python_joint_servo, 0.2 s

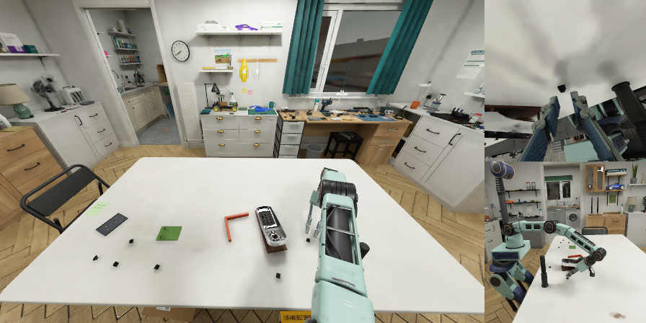R joints 22 80 -8 40 10 109 2, 469 -181 46, -65 37 -67, -50 -87 0, 25. Torso joints 328. Base. Head 1 33. Camera 9 136 725, 84 1 -54, 1 -100 0
arm.servo_j([0.385, 1.388, -0.132, 0.702, 0.180, 1.896, 0.035])
arm.gripper.move(0.025)
torso.move(0.328)
base.move(0.000, 0.000, 0.000)
head.move(0.015, 0.574)

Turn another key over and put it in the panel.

arm.servo_j([0.387, 1.397, -0.132, 0.694, 0.182, 1.895, 0.039])
head.move(0.015, 0.573)
